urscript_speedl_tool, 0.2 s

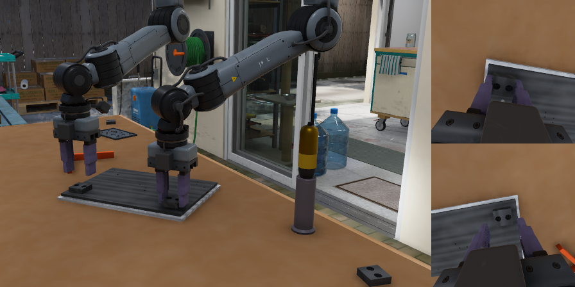R -316 329 1007, 0 100 0, -93 0 37, 52. L -88 366 911, 0 100 0, -93 0 37, 38. Base. Camera 400, 0 26 97, 100 -1 0

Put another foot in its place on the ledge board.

speedl(in_tool([0.000, 0.000, 0.000, 0.00, 0.00, 0.00]), a=5) # right
rq_move(115) # right
speedl(in_tool([-0.019, 0.000, 0.022, 0.00, 0.00, 0.00]), a=5) # left
rq_move(180) # left
set_base([0.000, 0.000, 0.00])
